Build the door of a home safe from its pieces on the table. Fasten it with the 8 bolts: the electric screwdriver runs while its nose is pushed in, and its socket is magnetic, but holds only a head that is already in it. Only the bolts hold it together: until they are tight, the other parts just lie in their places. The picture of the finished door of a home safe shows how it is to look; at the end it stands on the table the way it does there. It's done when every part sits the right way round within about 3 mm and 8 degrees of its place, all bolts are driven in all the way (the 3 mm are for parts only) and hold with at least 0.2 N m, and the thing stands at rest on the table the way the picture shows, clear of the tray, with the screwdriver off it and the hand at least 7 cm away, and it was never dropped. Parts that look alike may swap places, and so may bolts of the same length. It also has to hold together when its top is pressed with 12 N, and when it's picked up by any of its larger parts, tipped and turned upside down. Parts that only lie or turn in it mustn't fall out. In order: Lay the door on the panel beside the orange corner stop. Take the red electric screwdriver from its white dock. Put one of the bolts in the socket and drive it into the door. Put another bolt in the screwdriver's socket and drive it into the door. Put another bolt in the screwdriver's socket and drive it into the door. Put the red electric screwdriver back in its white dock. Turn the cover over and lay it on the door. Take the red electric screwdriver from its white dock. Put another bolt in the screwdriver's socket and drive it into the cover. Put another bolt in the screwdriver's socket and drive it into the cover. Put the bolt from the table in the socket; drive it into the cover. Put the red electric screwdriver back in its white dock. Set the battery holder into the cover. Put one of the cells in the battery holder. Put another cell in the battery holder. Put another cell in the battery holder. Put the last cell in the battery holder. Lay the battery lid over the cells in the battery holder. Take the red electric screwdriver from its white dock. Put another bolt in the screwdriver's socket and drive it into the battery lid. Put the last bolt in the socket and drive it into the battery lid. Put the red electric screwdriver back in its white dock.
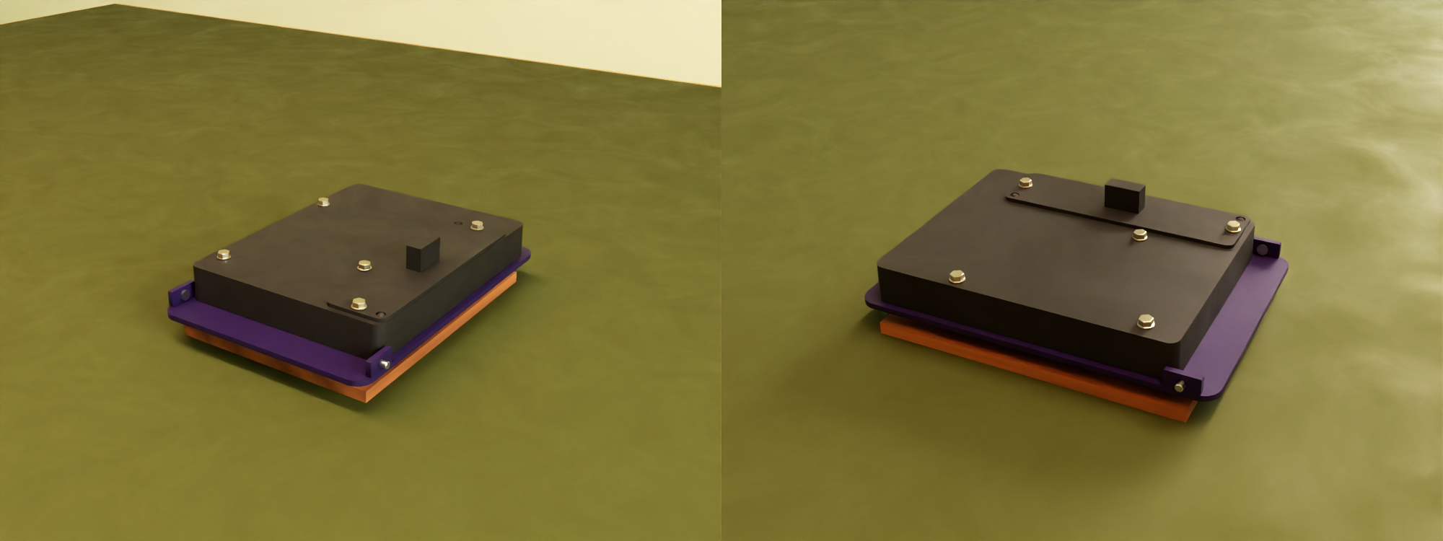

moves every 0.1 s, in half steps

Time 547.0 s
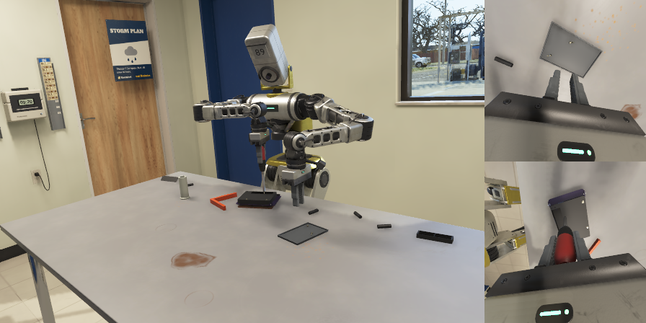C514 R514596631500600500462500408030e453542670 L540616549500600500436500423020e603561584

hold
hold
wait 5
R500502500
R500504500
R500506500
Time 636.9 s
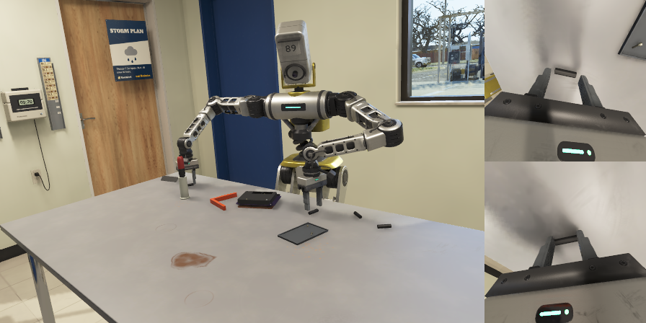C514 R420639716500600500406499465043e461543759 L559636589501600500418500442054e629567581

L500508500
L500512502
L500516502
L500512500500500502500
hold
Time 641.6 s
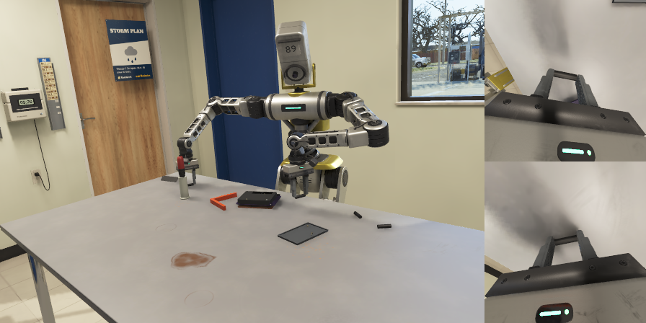C514 R420639716500600500406499465043e461543759 L548626600502600499409502459043e612566577

L427488573500540496500
L425490574502540496500
L425488576502538496500e389496525
L425486576502538496500
L425486574502540496500
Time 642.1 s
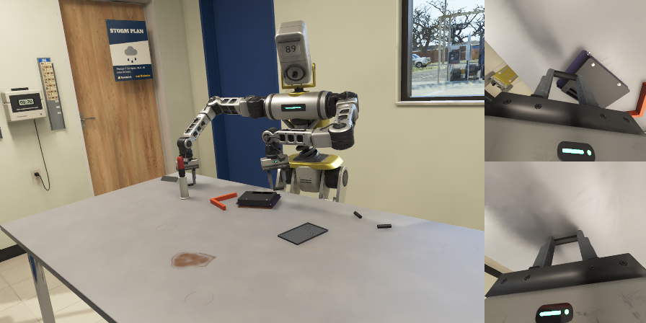C514 R420639716499600500406499465043e461543759 L527622622507600498400507498043e583566583

L427486571502538496500
L431490569502536498500
L439498561502532498500
L452508548500526498500
L468518534500518500500
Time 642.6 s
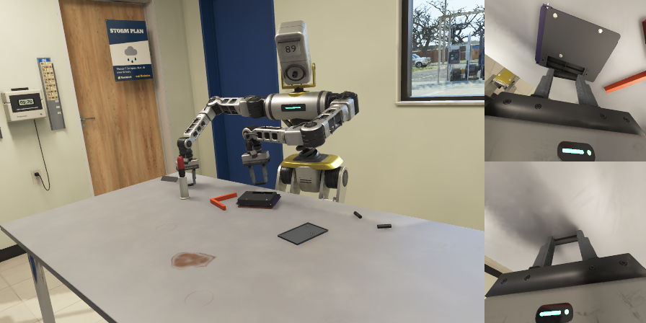C514 R420639716500600500406499465043e461543759 L510621639510599497405510529043e561565596

L481526521500510500500
L490530508
L498530502500502500500e498506504
L502524500
L500514500
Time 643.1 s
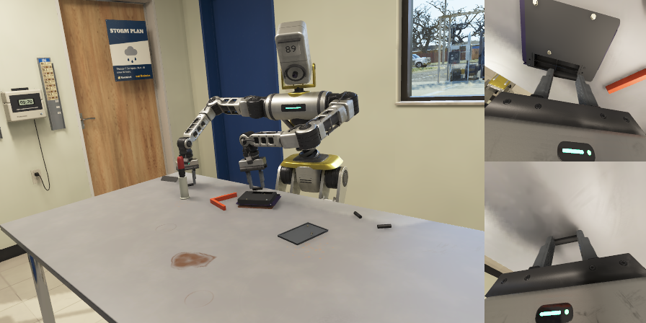C514 R420639716500600500406499465043e461543759 L507628642510599496406511534043e558568599

hold
hold
hold
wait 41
L500504500
L500508500
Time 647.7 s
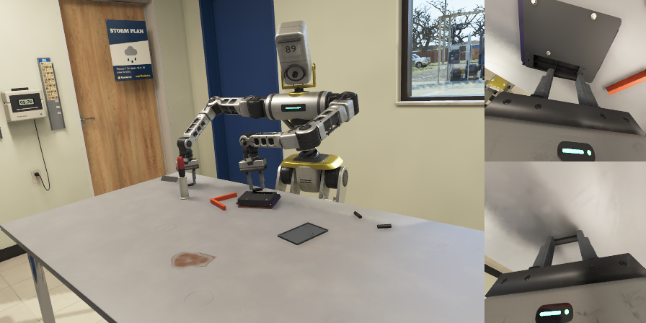C514 R420639716500600500406499465043e461543759 L507629642510599496406511534043e558568600

L500508500
L500506500
L498504500502500502500
L496502500502500504500
L496502500502500506500
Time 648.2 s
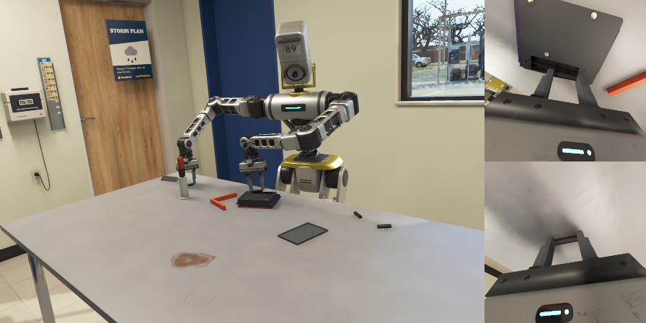C514 R420639716500600500406499465043e461543759 L507630641509600497406509534043e559569599

L498504502502500510500
L500506500505500512500
L500506500504500510500
L500504500502500506500
L502504500502500504500
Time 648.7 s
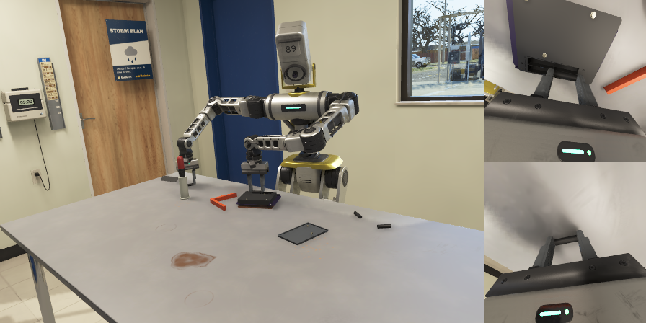C514 R420639716500600500406499465043e461543759 L507631642501600500406501534043e562571597

L502506500
hold
hold
hold
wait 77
R500498500 L500500500500500500514
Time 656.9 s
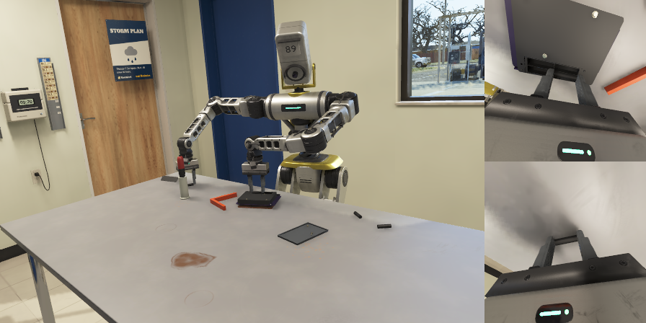C514 R420639716500600500406499465043e461543759 L507632642500600501406500534043e563571596

R500488500 L500500500500500500504
R502476498
R508464494500502500500
R517458485500504498500
R533458472500508498500 L500498500
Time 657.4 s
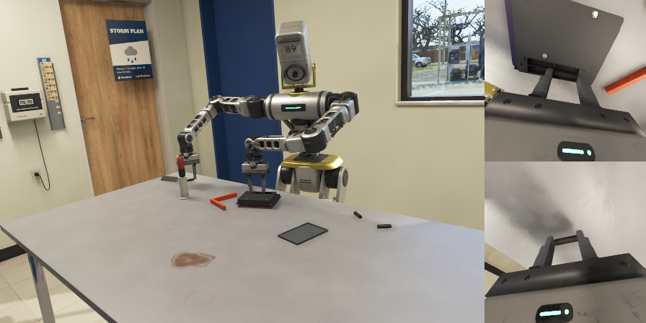C514 R423631713500600500406500467043e464542762 L507632642500600501406500534047e563571596

R550464460500510498500 L500496500
R568478447500514498500e502504502 L500492500
R579488434500516496500 L500486500
R583492430500516496500 L504474496
R585492430500518496500 L512464491500504500500
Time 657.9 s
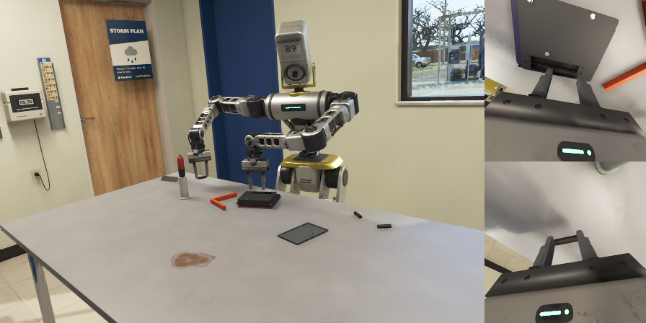C514 R442626698502600500402502480043e463542761 L507628641500600501406499534047e563570596

R585492428498518498500 L525464479498508500500
R585492428500518498500 L540470466500514500505
R585492430500518496500 L562482451500522498500
R585492430500518496500 L575492440500526500500
R583494430498518498500 L583500434500528500497e592482448
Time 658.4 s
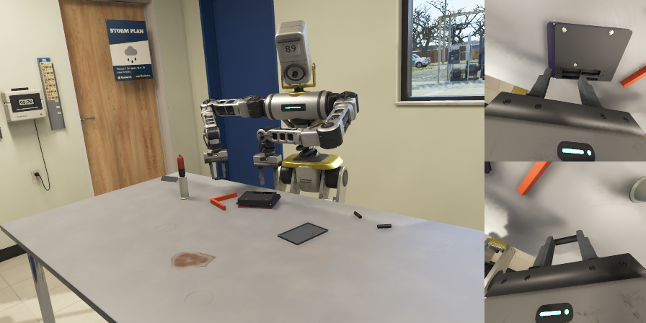C514 R462624681504600499400504494043e453545749 L520622631499600500412499548052e576566585

R583494430498518498500 L585504432500530498500
R583494430500520496500 L585504432500532498500
R585492430500520496500e459524388 L585504432500530498500
R585492430500518496500 L587504432500530498500e611478479
R583492430500518498500e478522371 L587504432500530500503
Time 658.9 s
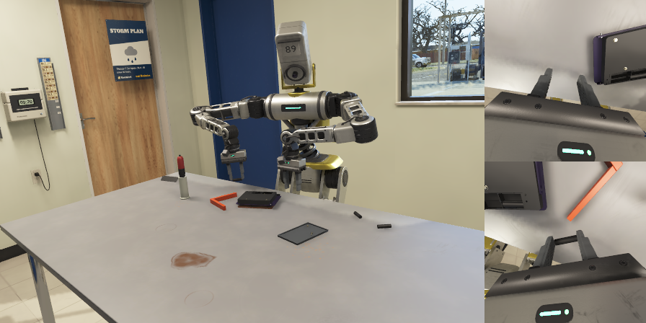C514 R487621661506600498401506513043e442551722 L545623611500600500431500572050e604561576

R585492430500518498500 L587504432500530500500
R585494430500518496500 L587508432500530498500
R583492428500518496500 L585504432500532498500e609472519
R581494432500518496500 L587504432500532498500
R573500440500516498500 L587506430498530500500
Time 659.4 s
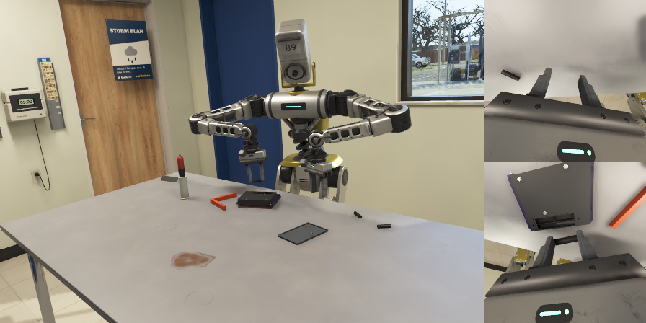C514 R509620643508600498405508529043e445557687 L568624593500600500454500589052e635554580

R560510451500512498500 L587508430498530500505
R540518464498508498500 L587504430500530498500
R525528477498506498500 L583504434500530498500
R512532489 L573508442500528500497
R504528496 L560516453500522500500
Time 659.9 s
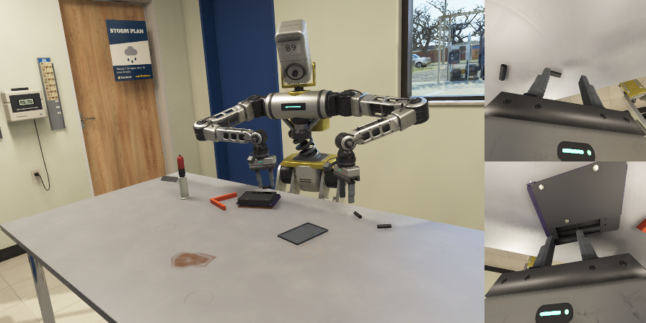C514 R517626636509600497407509534043e451563674 L590626576500600500478500598054e656550591

R500522500 L542526466500516498500
R498516500 L527532479498510498500
L514532489498504500500
L504530498
L500522500
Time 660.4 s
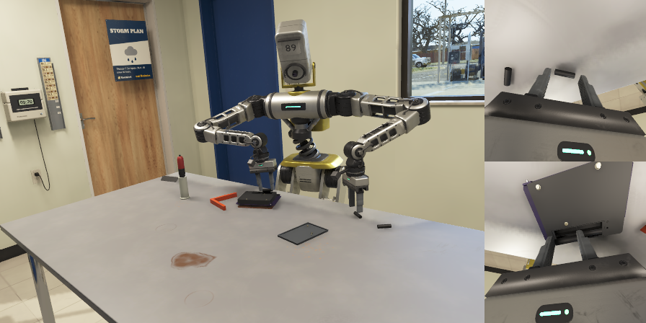C514 R517629636509600497406509534043e452565675 L595634573500600500484500599054e658551593

L500516500
hold
hold
hold
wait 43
R500504502 L500504500
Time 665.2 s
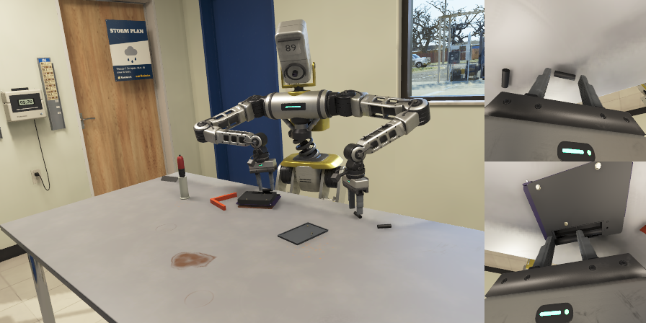C514 R517629636509600497406509534043e452565675 L595636573500600500484500599054e658552593

R500508502 L500510500
R500508502 L500514500
R500504500500500502500 L498516500
R498502500
R498502500502500504500 L500506500
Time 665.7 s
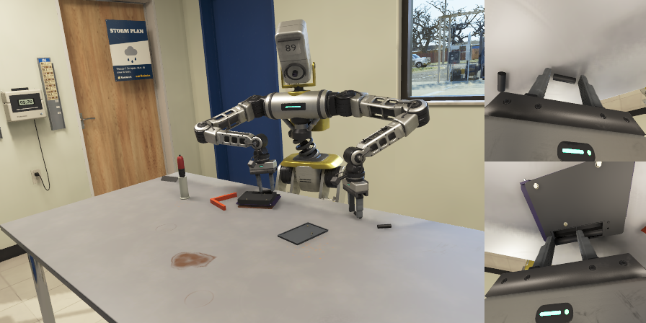C514 R517630636508600497406509534043e452566675 L595639573500600500484500599054e657553592

R498502500504500508500 L500502500
R500504500505500512500 L500500500500500500484
R500506500505498512500
R500506500502500510500
R500506500 L500500500500500500492
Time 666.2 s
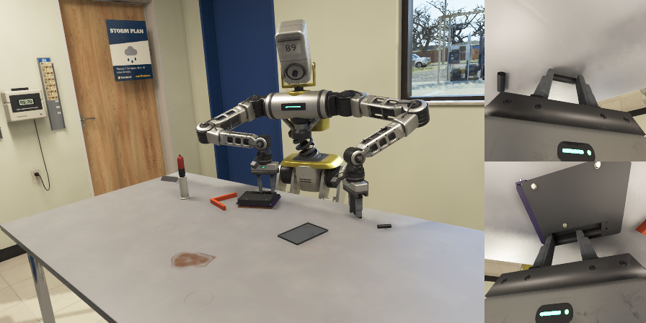C514 R517631636500600500406500534043e455566670 L595639573500600500484500599043e657553592

R502506500
hold
hold
hold
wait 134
R500500500502500500514 L500498500
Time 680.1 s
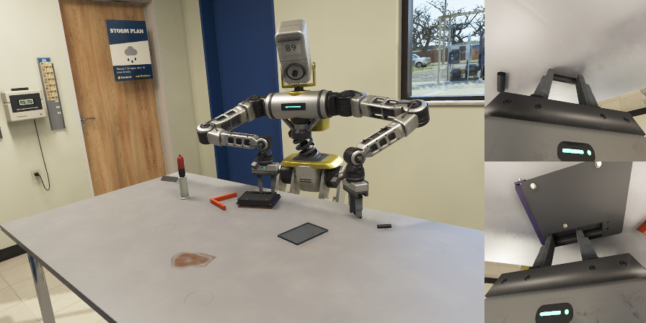C514 R517632636499600500406499534045e455566670 L595639573500600500484500599043e657553592

R500500500502500500504 L500490500
L500478500500502500500
L494466506500506500500
L485458515502510500500
L467458526502520502500
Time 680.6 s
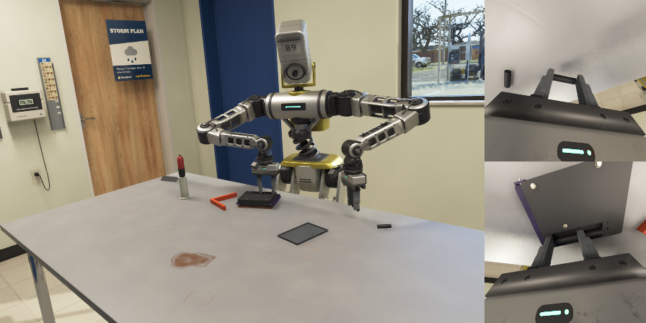C514 R517632636499600501406498534047e455566669 L593631574500600500490500599043e658551593

R500498500 L452464536500532502500
R500492500 L434474549500544502500
R498484500 L423482558500552502500
R494472500498500500500 L417488564500556504500e432510457
R486460501498502500497e488476507 L415490568500556504500
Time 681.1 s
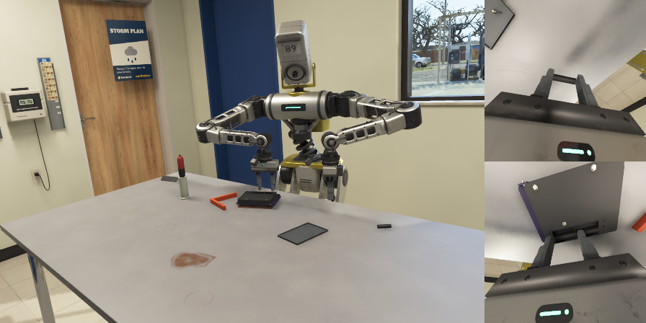C514 R516628636499600500406499534046e454565670 L573626589498600500534501594043e647553585

R468456502498506502507 L415492568500556504500
R446456503496512502497 L415494566500558504500
R422464506494516502500 L417494566500558504500
R404466507490520502496 L415490566498558504500
R394472509490522502500 L415488566498556504500
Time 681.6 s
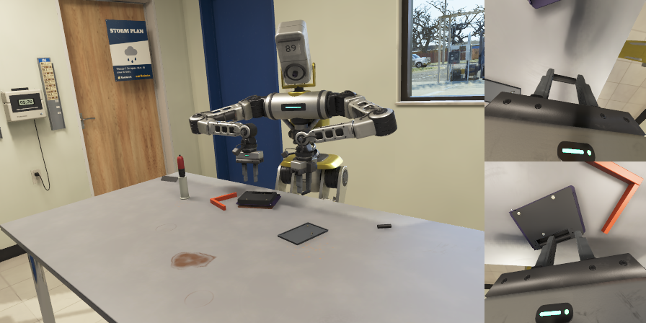C514 R498617637497600495412500547037e446557684 L551623607495600501577503564043e621556576

R390474507490522504496 L415490566498556506500
R390476505492522504500e480470591 L415490566498558506500
R390474505490522504496 L415490566498558506500
R388476507490522504500 L413492566498556504500
R388478507490522504497 L413494566496556504500
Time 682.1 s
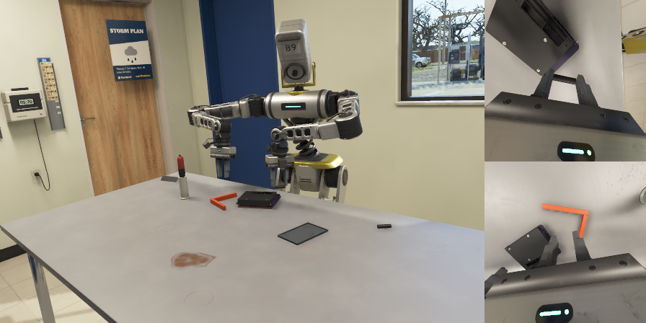C514 R468611639491599487423502564026e441550708 L528621624493600503598507516043e591557578

R388476507490522502500 L415492564496556506500
R390474507490522502496 L419494562496554506500
R390474507490522502500 L429498555496548506500
R388474507488522501496 L440506545498540506500
R388474507488522501500 L457518530498528504500
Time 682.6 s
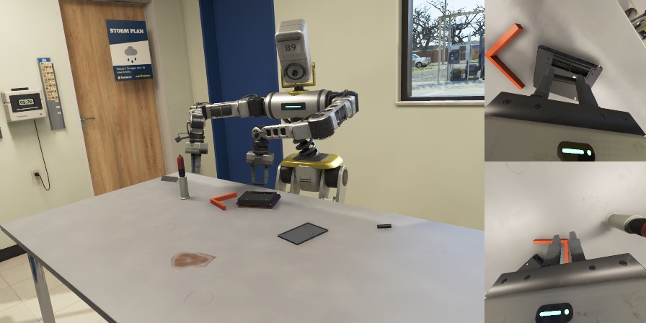C514 R438604640487597479438508578018e442547723 L509621638490599504595511472043e569557588

R390476507488522501497 L475528519498516502500
R390474505488522501500 L488532511500508502500
R390474507488522501496 L496530504
R395476515488520501500 L500524500500500500500
R399480525488520501500e502490510 L500516500
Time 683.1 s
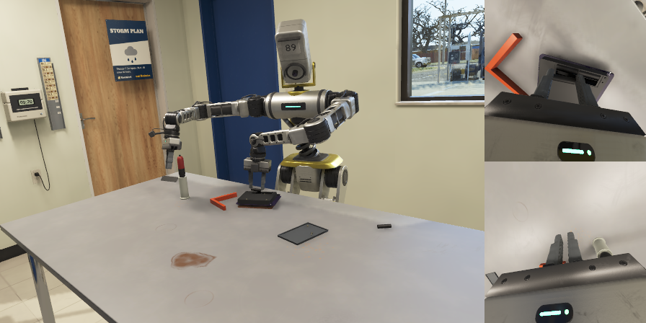C514 R409597643483594472454518587011e443547726 L506628640489599504594512467043e566561591

R404486541488522501500 L500508500
R410490554488522501500
R417496570486522499500
R423498576486520499500
R424498580486520499500
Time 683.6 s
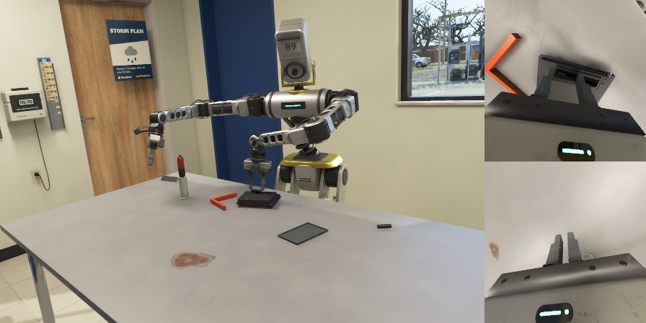C514 R386595659478591464472529591011e445545733 L506629640489599504594512467043e566561591

R426498580488520497500
R432500583488520497500
R442504585486520497500
R464510588486520499500
R486518589486520497500e527500553
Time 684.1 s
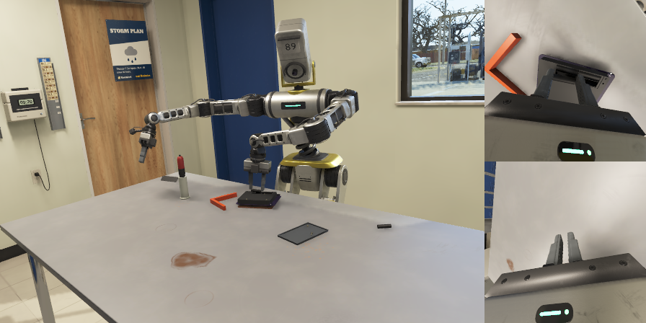C514 R372597682474587458490541591011e448544740 L506629640489599504594512467043e566561591

R512526594486520495500
R530532595486520495500e548490576
R539530596486520495500 Le498492500
R541532596484518495500e555490565
R541534596484518495500
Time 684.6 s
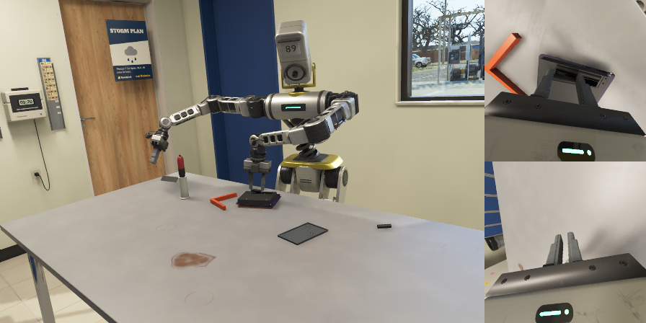C514 R380605707469582451508553584011e460541758 L506629640489599504594512467043e565561591

R542536594486518493500
R540532594486516493500e552510546
R541534596484516493500
R541536596484516493500
R541536596486516493500
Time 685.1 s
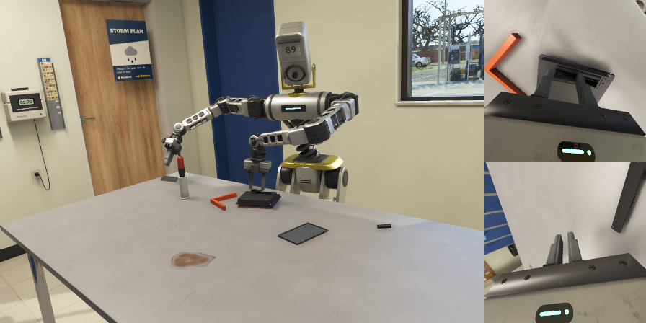C514 R391614733466576445524564573011e475545770 L506629640489599504594512467043e565562591

R541534596484516493500e551542528
R540536592484516493500e549554522
R534542577488514493500e539562510
R523548557492512494500
R509550532494508496500
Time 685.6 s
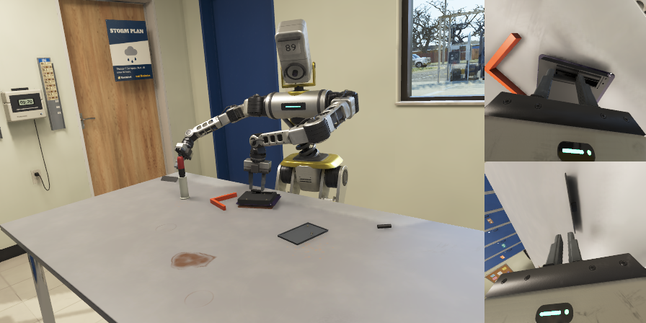C514 R399625753463571440537570561011e485558775 L506629640489599504594512467043e565561591

R500546510496504496500e493540488
R494536492
R489528484e491528486
R489518484
R494512490
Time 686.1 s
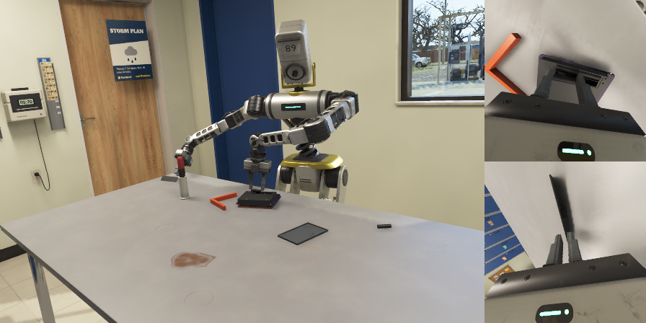C514 R397633751463571440538571560011e483567772 L506629640489599504594512467043e565561591

hold
hold
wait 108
R500502498
R498506496 L500504500
R496510492500500502500 L502508500
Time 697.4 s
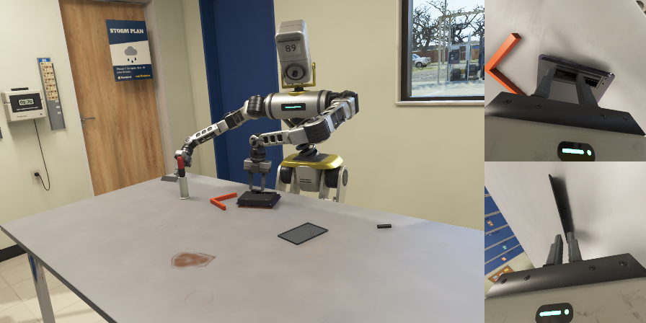C514 R397634750463571440538571560011e482567771 L506629640489599504594512467043e565561591

R491514488 L502508500
R491514488
R494512490e498520490 L502502498500498498500
R496508494 L502502498498498494500
L502504500496500490500
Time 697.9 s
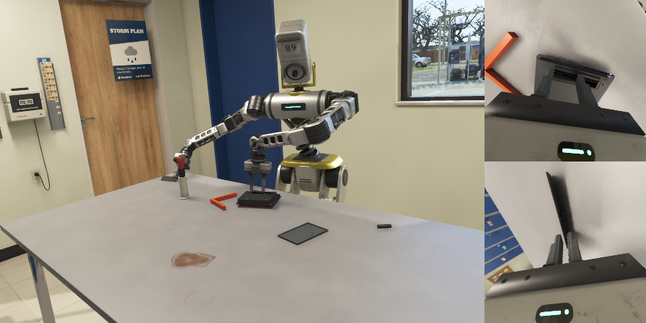C514 R395637748462570440538571560011e481571769 L507630640491600503594510468043e565562592

R500500498500500500489 L500506500495502488500
L500506500497500488500
R500500500 L500504500498500492500
L498504500
L498506500
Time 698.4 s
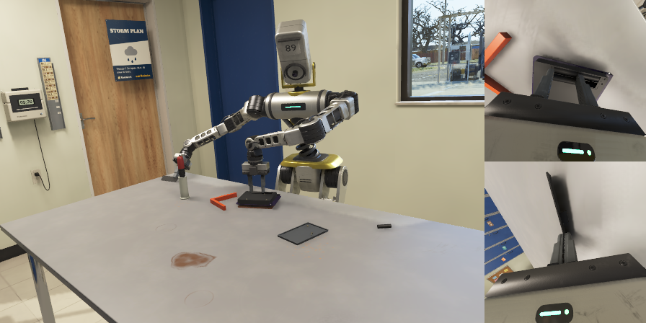C514 R395637747462570440538571560001e481571769 L507632640499600501594501467043e562562594

hold
hold
hold
hold
hold
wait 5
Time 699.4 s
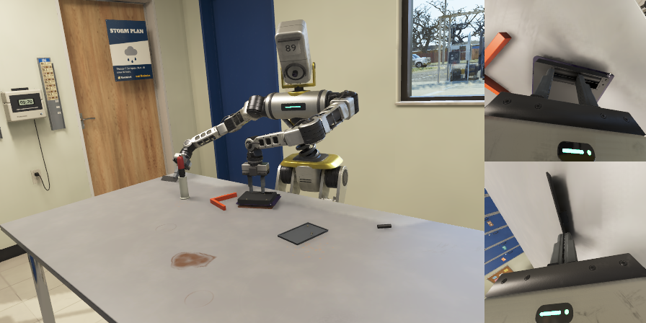C514 R395637747462570440538571560001e481571769 L506632640499600501594501467043e562562595

hold
hold
hold
hold
hold
hold
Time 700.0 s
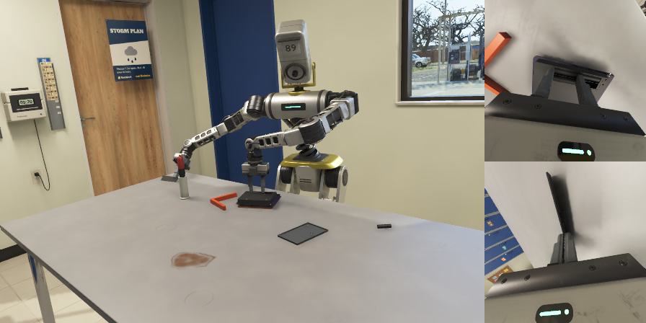C514 R395637747462570440538571560001e481571769 L506632640499600501594501467043e562562595

hold
hold
hold
hold
hold
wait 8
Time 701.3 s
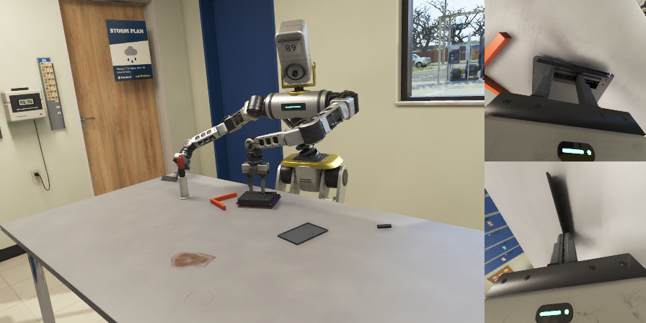C514 R395637747462570440538571560001e481571769 L506632640499600501594501467043e562562595

hold
hold
hold
hold
hold
hold
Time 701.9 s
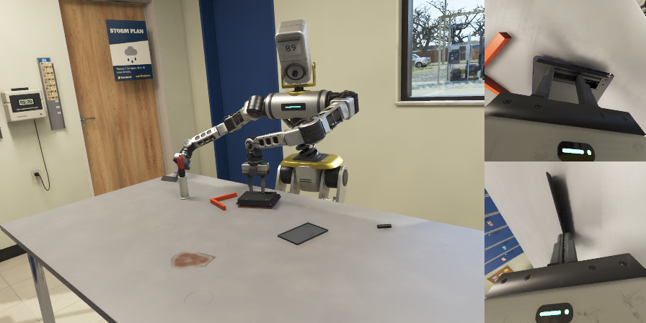C514 R395637747462570440538571560001e481571769 L506632640499600501594501467043e562562595

hold
hold
hold
hold
hold
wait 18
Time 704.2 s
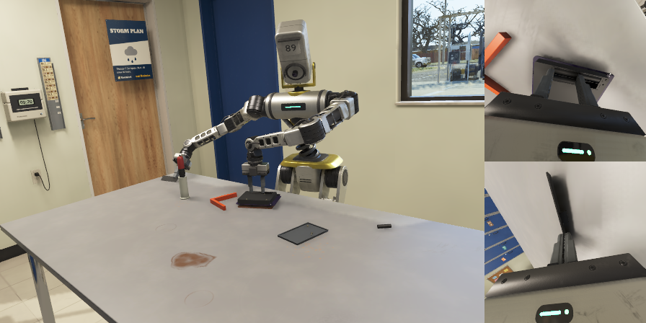C514 R395637747462570440538571560001e481571769 L506632640499600501594501467043e562562595

hold
hold
hold
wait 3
L500500500500500500515
L500500500500500500504
